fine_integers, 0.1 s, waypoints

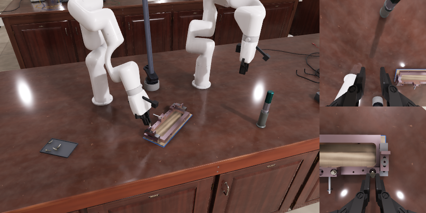R 434 -140 86, 31 25 -92, 65 -76 1, 11. L 390 395 270, 0 0 -100, 65 -76 0, 30. Camera 1365 -340 839, -78 23 -58, 28 96 0
43393,-14000,8557,-27679,-10322,-5866,1055,39008,39457,26957,-29435,-10882,-23,3033

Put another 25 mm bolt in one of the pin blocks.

43467,-14103,7873,-27667,-10417,-5793,2,39027,39456,26959,-29434,-10884,-23,3033
